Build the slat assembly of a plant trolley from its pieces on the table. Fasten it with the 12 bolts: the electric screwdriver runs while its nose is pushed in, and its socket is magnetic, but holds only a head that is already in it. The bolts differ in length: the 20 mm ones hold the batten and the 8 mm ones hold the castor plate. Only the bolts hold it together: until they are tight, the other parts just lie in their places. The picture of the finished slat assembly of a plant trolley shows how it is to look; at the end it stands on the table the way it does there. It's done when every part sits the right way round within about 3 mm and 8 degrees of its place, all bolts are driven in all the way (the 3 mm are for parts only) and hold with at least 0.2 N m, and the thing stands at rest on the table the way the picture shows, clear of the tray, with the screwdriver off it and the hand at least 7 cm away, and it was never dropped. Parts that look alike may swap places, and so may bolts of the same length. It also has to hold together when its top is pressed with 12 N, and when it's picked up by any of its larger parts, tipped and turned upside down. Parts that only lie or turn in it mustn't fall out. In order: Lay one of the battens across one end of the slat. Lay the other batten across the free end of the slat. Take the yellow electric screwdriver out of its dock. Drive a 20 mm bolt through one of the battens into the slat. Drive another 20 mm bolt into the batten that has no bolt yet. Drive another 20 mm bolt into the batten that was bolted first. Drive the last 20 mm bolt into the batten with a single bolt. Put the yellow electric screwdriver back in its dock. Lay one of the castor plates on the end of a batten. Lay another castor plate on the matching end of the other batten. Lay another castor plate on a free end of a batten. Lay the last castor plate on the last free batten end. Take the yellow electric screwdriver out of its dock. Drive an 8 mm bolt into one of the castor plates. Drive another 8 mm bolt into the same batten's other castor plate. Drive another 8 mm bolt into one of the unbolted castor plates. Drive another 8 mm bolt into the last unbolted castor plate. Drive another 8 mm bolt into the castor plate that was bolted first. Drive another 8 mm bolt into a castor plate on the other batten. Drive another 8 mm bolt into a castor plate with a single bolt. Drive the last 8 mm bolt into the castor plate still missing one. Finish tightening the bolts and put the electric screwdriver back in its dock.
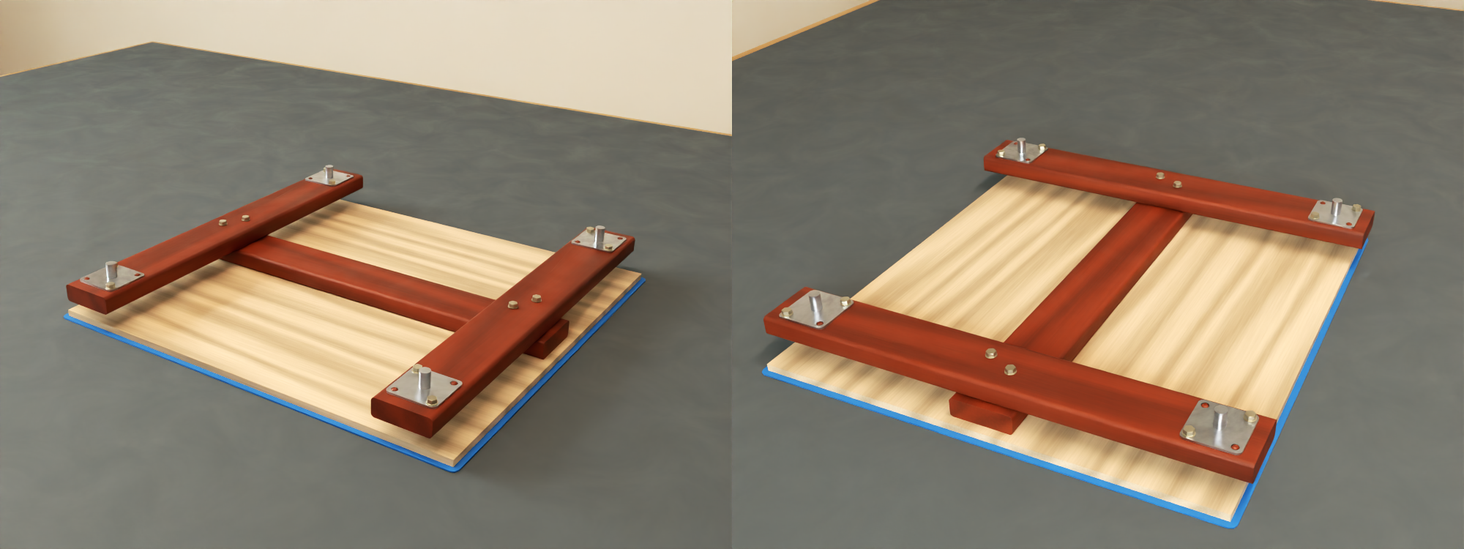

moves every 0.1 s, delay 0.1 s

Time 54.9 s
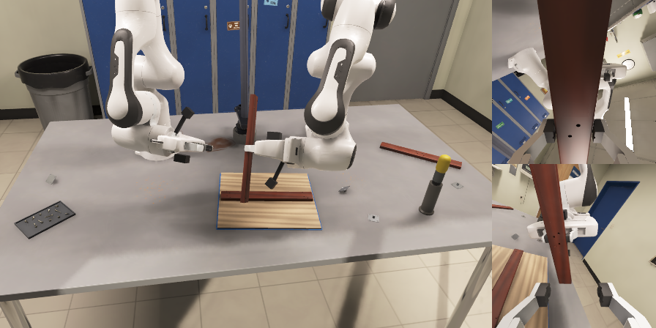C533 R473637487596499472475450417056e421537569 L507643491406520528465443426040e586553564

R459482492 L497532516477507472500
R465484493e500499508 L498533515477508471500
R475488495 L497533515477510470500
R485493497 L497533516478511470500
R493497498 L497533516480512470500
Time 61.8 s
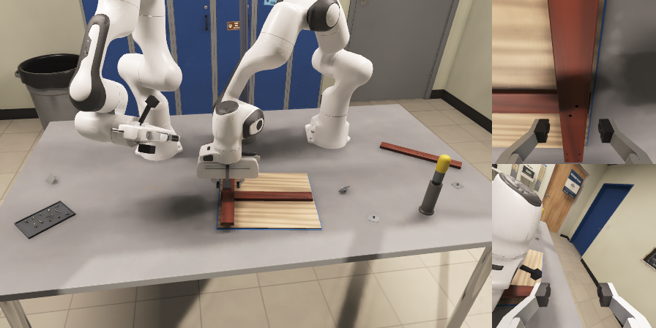C533 R455629484596499472475450417056e420536573 L491688509501600501400501497058e551561574

hold
hold
hold
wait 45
L500499500500500500505
L501496500
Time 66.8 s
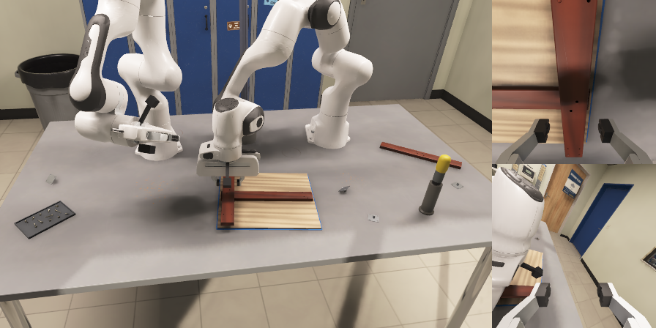C533 R455629484596499472475450417056e420536573 L491686509501600501400501497061e552560575

L503491501500501500500
L510483503500503500497
L519476506500506500500
L528469509500510500500
L535467512500512500500
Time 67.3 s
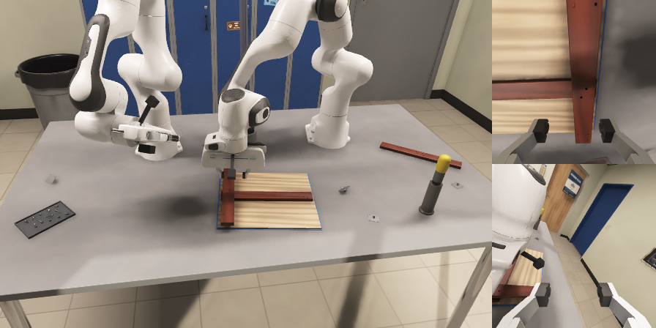C533 R455629484596499472475450417056e420536572 L499676511501600501400501506060e560552580

L539465513500513500500
L540465513501514499500
L540465514501514499500
L540466514501514499500
L540467513501514499500
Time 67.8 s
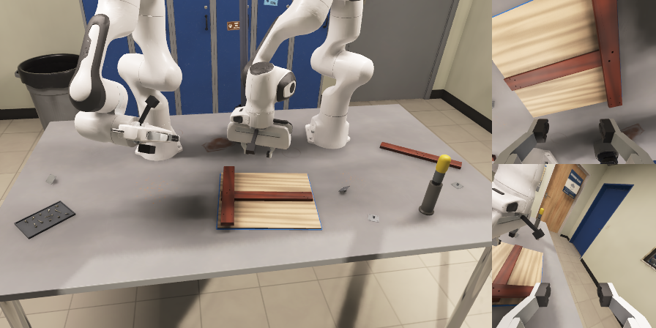C533 R455629484596499472476450417056e420536572 L519658519501600500405500531060e580539595

L541467511501513499500
L543471507500514500500
L544477501500515500500
L546486493501516499500
L548493485501517499500
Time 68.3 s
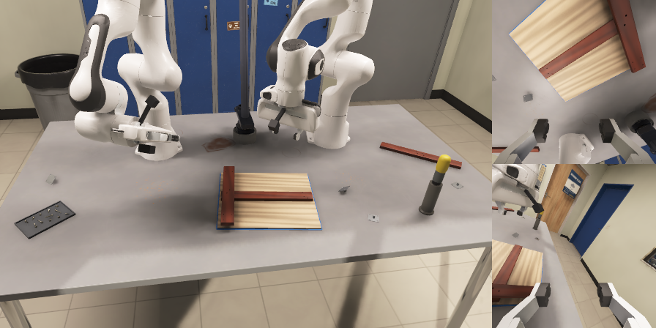C533 R455629484596499472475450417056e420536572 L542644521500600500417500556060e597536610

L550498481501517499500
L550499479500517499500e513501499
L551500479500517499500
L551500480500517500500
L551500485500516500500
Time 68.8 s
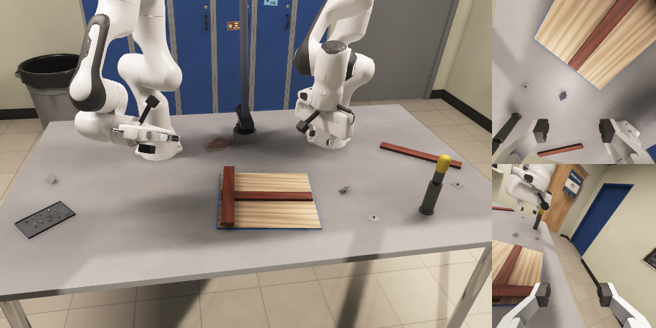C533 R455629484596499472475450417056e420536573 L566644512500600501437499578060e602536610

L551500490500515499500
L552500499500512499500
L553500507500510499500
L553500511499510500500
L553501512500510500500
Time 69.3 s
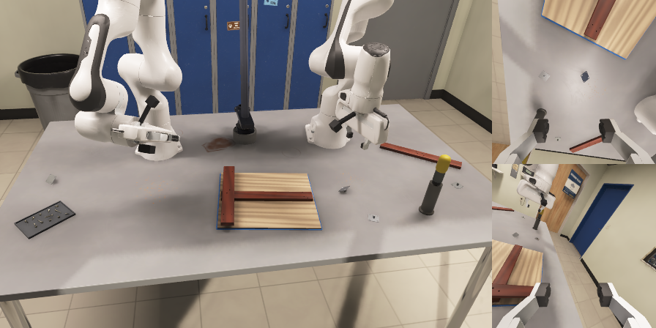C533 R455629484596499472475450417056e420536573 L596644512500600501461499592060e609537616

L554500512500509499500
L553500512500509499500e513504517
L552499512500509499500
L552500512500509500500
L553500512500509500500
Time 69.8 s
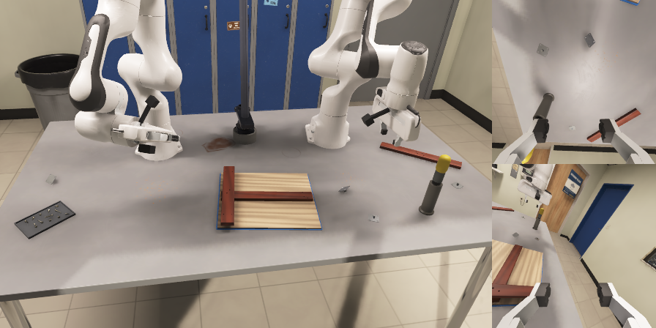C533 R455629484596499472475450417056e420536573 L621644518500600501476499597060e615539623

L554500512500509499500
L553499511500509499500
L552500511500509499500
L548503515500510499500e507503503
L542508521500510499500
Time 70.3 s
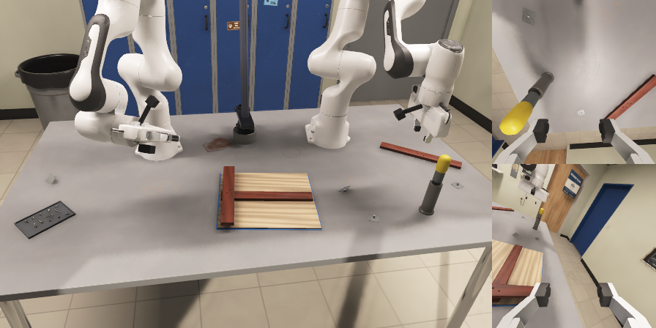C533 R455629484596499472475450417056e420536573 L648644525500600501495499600060e618540627

L533514528500510499500
L525520536500510499500
L519524541500511499500
L516526543500511500500
L514527544500511500500
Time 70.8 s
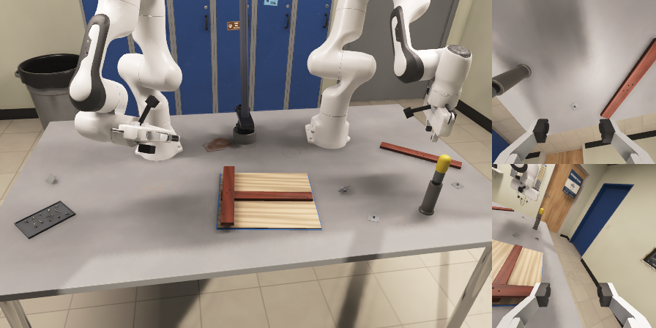C533 R455629484596499472475450417056e420536573 L664655545499600500518500598060e620543637

L514527544501511500500
L514527544501511499500e499505514
L515526544500511499500
L515526544500511500500
L514527543500511500500
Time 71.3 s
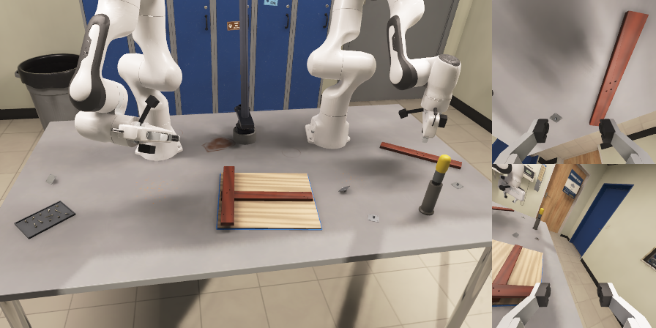C533 R455629484596499472475450417056e420536573 L670668566500600500536500593060e620546643

L512527540500510500500
L511526534501508499500
L508523523501506499500
L505520513
L502515505
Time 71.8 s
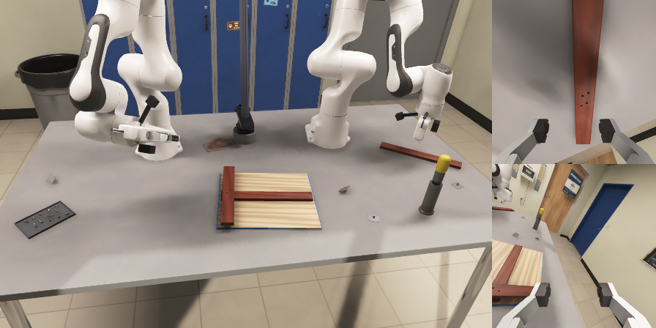C533 R455629484596499472476450417056e420536573 L675682584499600500551500586060e625547642

L501510501
hold
hold
L500500500
hold
hold
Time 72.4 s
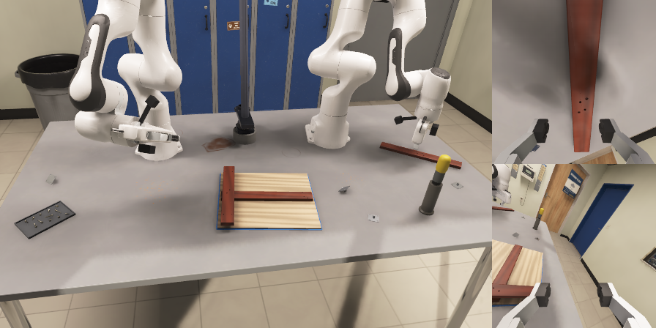C533 R455629484596499472475450417056e420536573 L676685584500600501551499586060e628548640

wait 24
L500501501
L499505503
L498509505501499500500
L497514508502499500500
L497518510503498499500
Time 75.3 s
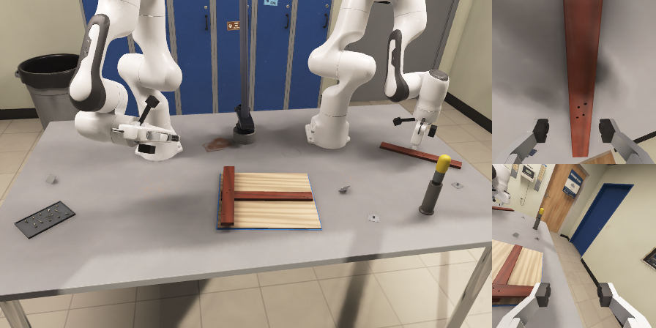C533 R455629484596499472475450417056e420536573 L675688586500600502550498587060e631549640

L497519509
L498518507502499500500
L500518505
L500516502
L500511500
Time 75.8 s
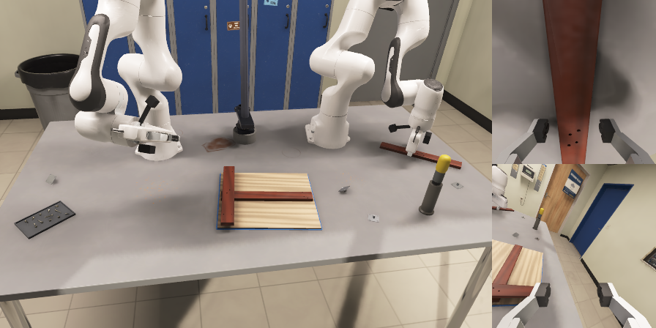C533 R455629484596499472476450417056e420536573 L674698589500600505548496588060e640556644

L500506500
L500504500e503502498
hold
L500500500
hold
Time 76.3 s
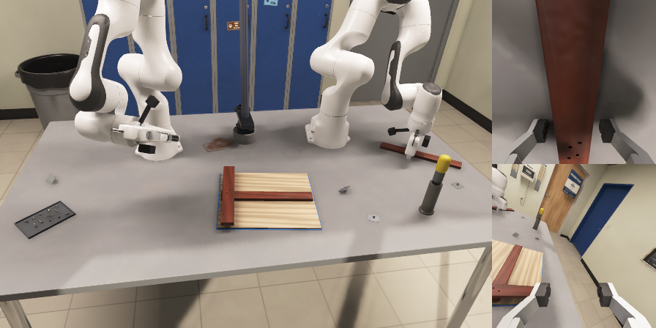C533 R455629484596499472476450417056e420536573 L674700589500600505548495588060e642558644

L500500500500500500460
L500500500500500500460
L500500500500500500460
L500500500500500500460
L500500500500500500490
L500500500500500500490
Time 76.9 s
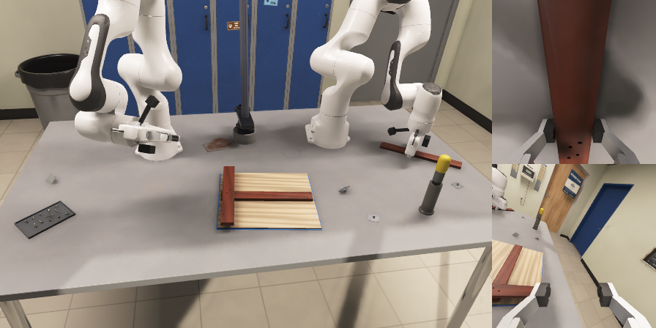C533 R455629484596499472475450417056e420536573 L674700589500600505548495588040e642558644

L500500500500500500490
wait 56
Le501496490
Le501493483
L500499500e500493483
L500496500
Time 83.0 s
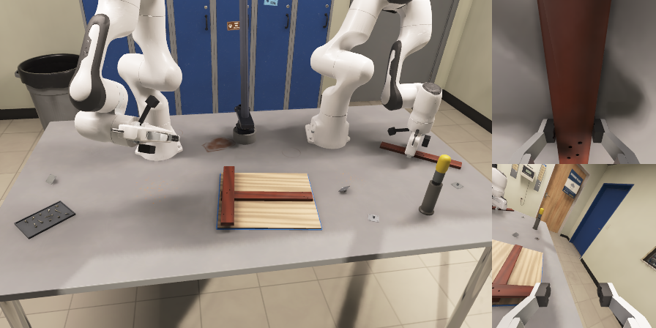C533 R455629484596499472475450417056e420536573 L674700589500600505548496588040e642556640

L500490499
L499482498500499500500
L497476497500498500500
L491474493499495503500e468475476
L482476486499491506500
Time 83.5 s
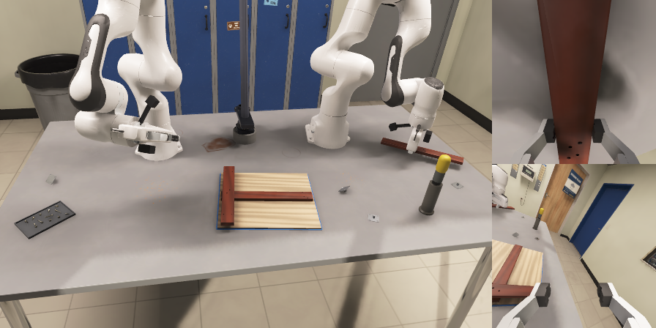C533 R455629484596499472475450417056e420536573 L673692588499600505546496589040e631547632

L474480480500486509500
L468484477500484511500e481494506
L464485473500482513500
L462483470500480514500
L460482469502480515500
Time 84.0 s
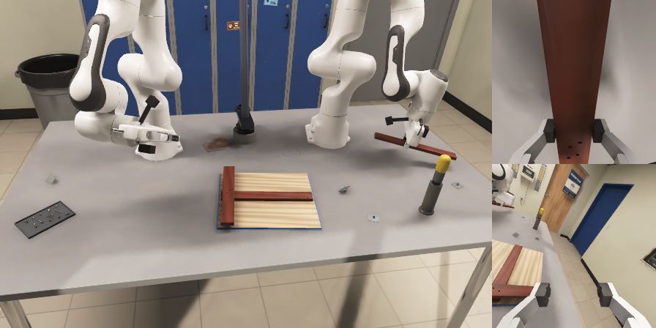C533 R455629484596499472475450417056e420536573 L658682576480598502519502598040e621543633

L460483468503481515500
L460483468504481515500
L460482468504481516500
L460482468505481516500
L460483468507482516500
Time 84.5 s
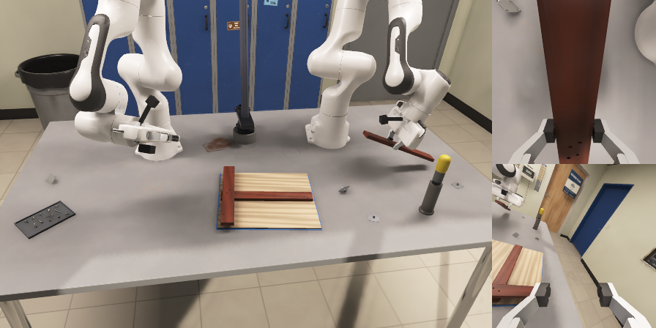C533 R455629484596499472476450417056e420536573 L637673560455589497483495598040e624546639

L460483469508483516500
L461482469508483517500
L461482468509483517500
R500500500500500500505 L461482468510484517500
R505500501498499501500 L461482468511485516500
